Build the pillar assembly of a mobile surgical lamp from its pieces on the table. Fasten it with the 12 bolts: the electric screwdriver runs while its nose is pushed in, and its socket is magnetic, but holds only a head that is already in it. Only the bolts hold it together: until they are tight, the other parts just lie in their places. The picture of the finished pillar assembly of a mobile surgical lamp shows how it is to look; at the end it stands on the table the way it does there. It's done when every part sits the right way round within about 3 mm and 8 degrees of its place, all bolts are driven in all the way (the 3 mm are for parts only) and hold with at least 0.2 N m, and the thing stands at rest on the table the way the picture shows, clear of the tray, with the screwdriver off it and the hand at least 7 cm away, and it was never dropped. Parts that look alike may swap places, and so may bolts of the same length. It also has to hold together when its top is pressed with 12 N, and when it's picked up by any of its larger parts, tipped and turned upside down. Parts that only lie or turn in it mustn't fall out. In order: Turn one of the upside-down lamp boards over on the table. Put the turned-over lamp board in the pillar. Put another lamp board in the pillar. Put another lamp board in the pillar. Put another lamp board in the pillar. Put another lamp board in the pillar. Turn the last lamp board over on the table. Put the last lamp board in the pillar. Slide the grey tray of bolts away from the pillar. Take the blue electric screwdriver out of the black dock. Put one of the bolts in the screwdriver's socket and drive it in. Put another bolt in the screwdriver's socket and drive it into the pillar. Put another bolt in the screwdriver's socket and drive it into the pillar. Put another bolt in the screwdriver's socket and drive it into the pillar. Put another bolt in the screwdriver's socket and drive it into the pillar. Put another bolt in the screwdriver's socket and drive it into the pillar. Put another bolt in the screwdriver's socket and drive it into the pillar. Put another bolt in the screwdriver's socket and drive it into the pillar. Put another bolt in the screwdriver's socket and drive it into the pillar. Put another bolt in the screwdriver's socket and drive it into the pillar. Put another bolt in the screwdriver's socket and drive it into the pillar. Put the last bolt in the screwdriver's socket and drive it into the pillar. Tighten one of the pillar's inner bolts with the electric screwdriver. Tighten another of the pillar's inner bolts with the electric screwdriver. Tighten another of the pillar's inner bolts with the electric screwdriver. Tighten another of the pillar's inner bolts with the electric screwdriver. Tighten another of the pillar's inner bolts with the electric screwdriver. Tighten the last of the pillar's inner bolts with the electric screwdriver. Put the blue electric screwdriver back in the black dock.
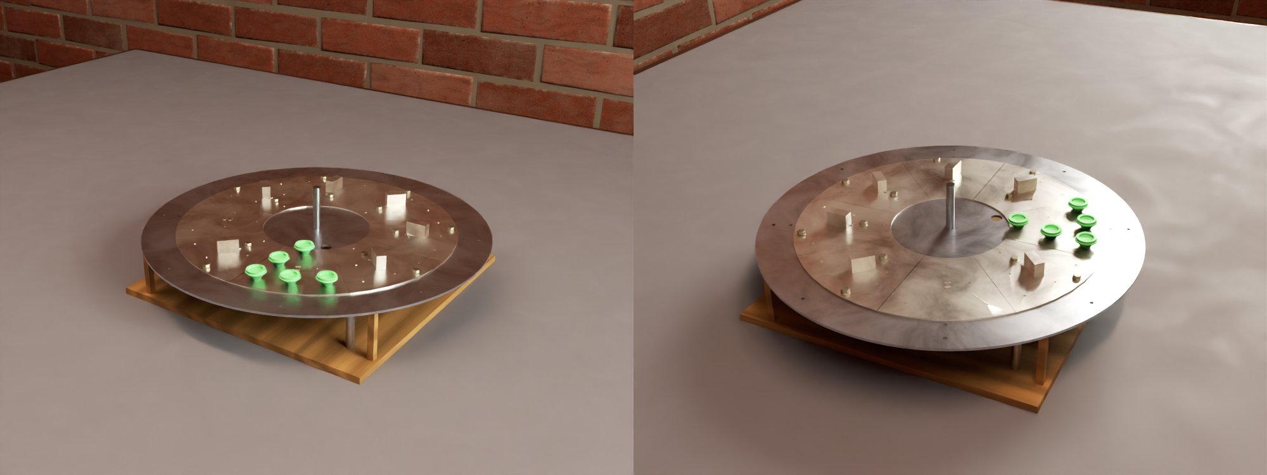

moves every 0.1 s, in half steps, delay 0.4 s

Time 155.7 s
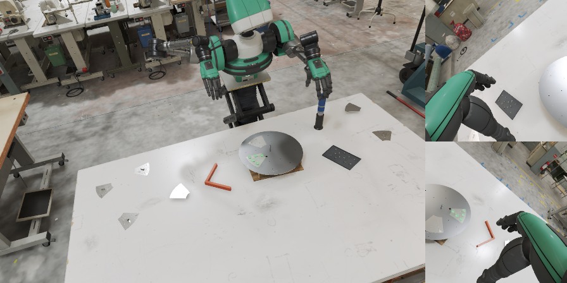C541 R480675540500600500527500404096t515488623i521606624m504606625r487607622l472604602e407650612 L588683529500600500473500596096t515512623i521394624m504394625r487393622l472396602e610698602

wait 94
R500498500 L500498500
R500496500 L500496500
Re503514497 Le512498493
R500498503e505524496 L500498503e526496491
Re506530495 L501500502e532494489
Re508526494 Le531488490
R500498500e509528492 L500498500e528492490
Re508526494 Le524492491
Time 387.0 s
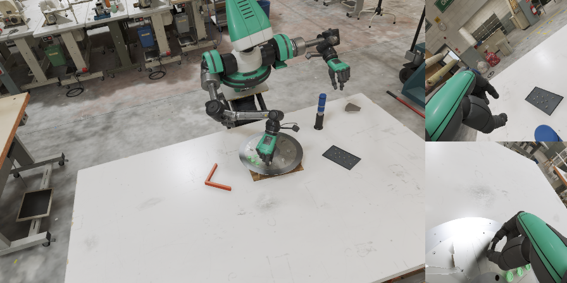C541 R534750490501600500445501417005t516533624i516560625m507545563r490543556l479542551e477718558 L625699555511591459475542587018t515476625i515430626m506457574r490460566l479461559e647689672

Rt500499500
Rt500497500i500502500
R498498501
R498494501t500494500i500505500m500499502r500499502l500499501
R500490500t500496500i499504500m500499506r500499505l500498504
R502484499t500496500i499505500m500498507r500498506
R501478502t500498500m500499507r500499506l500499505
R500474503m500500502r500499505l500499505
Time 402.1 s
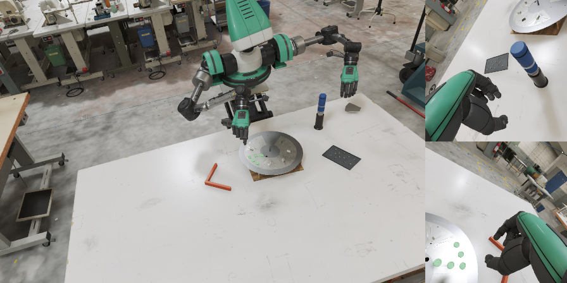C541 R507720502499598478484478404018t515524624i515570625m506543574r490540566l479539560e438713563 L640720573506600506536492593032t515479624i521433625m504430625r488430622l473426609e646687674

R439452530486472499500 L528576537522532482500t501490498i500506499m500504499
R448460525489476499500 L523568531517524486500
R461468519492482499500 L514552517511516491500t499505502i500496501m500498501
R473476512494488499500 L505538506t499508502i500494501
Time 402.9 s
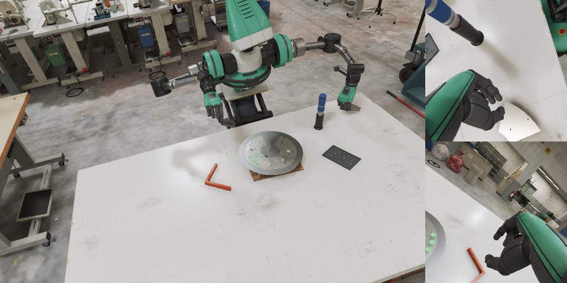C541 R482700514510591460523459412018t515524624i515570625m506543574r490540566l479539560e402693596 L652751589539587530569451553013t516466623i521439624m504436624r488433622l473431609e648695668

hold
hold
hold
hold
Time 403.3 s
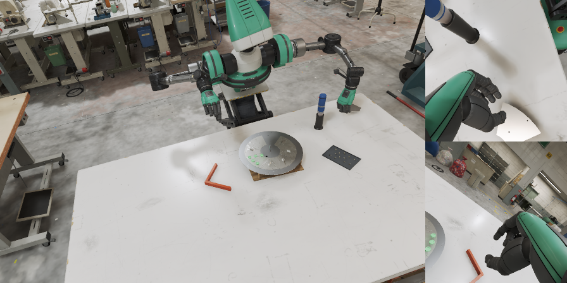C541 R480698514512591460525458413018t515524624i515570625m506543574r490540566l479539560e400689601 L653753589539587530569450552024t515473624i521434625m504434625r488433622l473431609e648696668

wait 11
L500504500
L501516502500502500500
L505526503
L505528503500502500500
L504524502
L501516502500502500500
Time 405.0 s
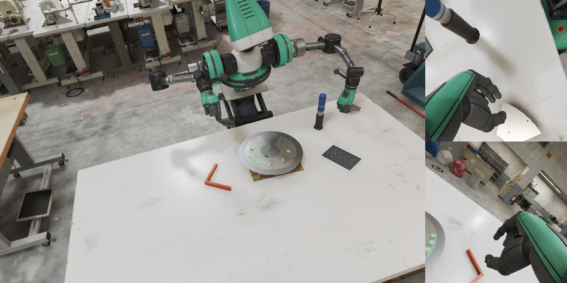C541 R480698514512591460525458413018t515524624i515570625m506543574r490540566l479539560e400690601 L653754589540587530569450552024t515473624i521434625m504434625r488433622l473431609e648696668

L500510500
L500504500
hold
hold
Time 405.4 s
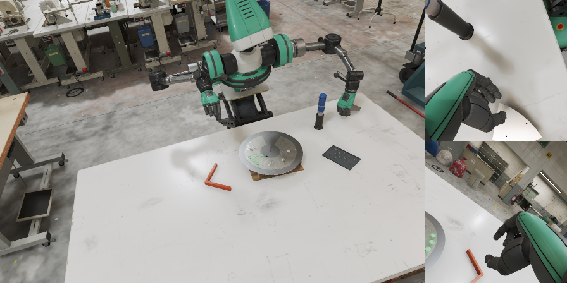C541 R480698514512591460525458413018t515524624i515570625m506543574r490540566l479539560e400690601 L654760590540587530570450551024t515473624i521434625m504434625r488433622l473431609e648696668

hold
hold
Li500499501
L500502500
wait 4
Li501497500
hold
L504504502
L507502505
L510502510i500497501
L515502511
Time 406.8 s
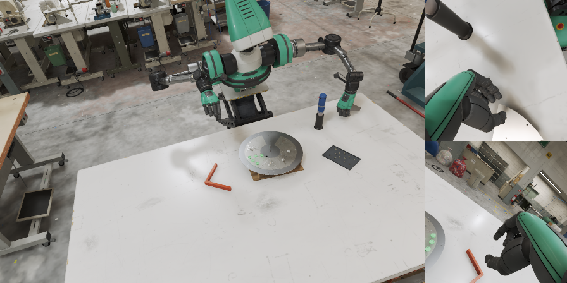C541 R480698514512591460525458413018t515524624i515570625m506543574r490540566l479539560e400690601 L654761590540587529570450551023t515473624i521435625m504434625r488433622l473431609e648697668

L515502511
L513504510
L512504508i499498501
hold
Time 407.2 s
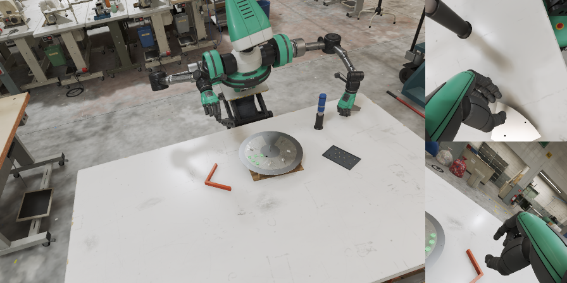C541 R480698514512591460525458413018t515524624i515570625m506543574r490540566l479539560e400690601 L655760591540587529570451551024t515473624i521433625m504434625r488433622l473431609e648696668

Li500498500
hold
Li500499500
hold
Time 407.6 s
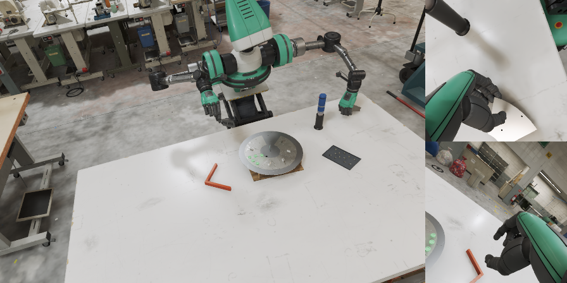C541 R480698514512591460525458413018t515524624i515570625m506543574r490540566l479539560e400690601 L657760592540587529570451551024t515473624i521433626m504434625r488433622l473431609e648694669

Lt500495500i500503501m500504500r500505500l500504500
Li500504500m500505500l500505500
Lt500495500i500505500m500505500r500505500l500505500
Lt500495500i500506500m500505500r500505500l500505500
Lt500496500m500505500r500505500l500505500
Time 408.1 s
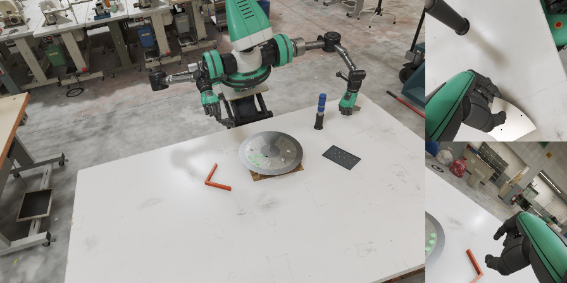C541 R480698514512591460525458413018t515524624i515570625m506543574r490540566l479539560e400690601 L657760592540587529570451551024t515473624i521434625m504434625r488433622l473431609e648694670

Lt500501500i500501500m500505500r500505500l500505500
Lm500505500r500505500l500505500
Lm500505500r500505500l500505500
Lt500497499i500502499m500500499r500504500l500504500
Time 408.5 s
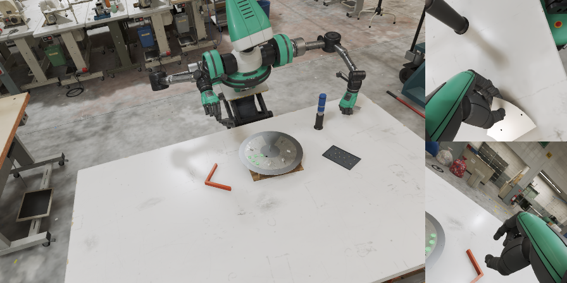C541 R480698514512591460525458413018t515524624i515570625m506543574r490540566l479539560e400690601 L657761592540587529570450551011t515467625i521440626m504442625r488441622l472439609e648694670

Lt500493498i500504499m500500499
Lt501490497i500506498m500500499
Lt501491498
hold
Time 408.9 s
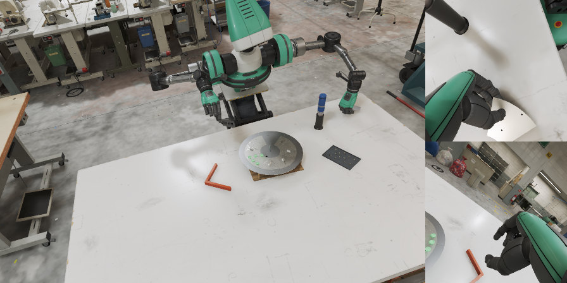C541 R480698514512591460525458413018t515524624i515570625m506543574r490540566l479539560e400690601 L657761592540587529570450551009t515468625i521440626m504447626r488447622l472445609e648694670

hold
hold
Lm500502499
hold
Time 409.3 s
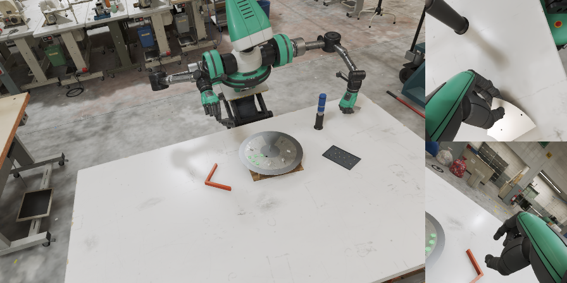C541 R480698514512591460525458413018t515524624i515570625m506543574r490540566l479539560e400690601 L657761592540587529570450551005t515465624i521442625m504446625r488448622l472446609e648694670

hold
hold
hold
hold
L501492502
